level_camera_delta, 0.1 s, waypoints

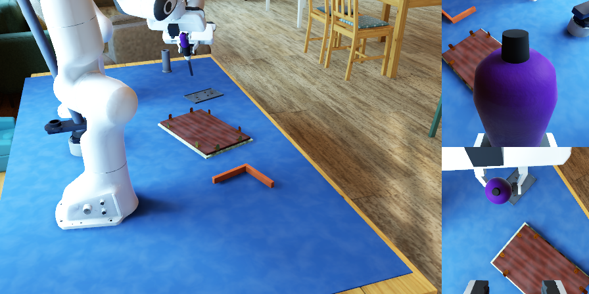R -150 425 1572, 10 88 46, 98 0 -22, 46. L -141 518 1706, -12 69 -72, -98 1 18, 32. Camera 758, -1 49 87, 100 2 0

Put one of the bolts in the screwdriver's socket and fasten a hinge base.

R500500500 L503505423506506500468
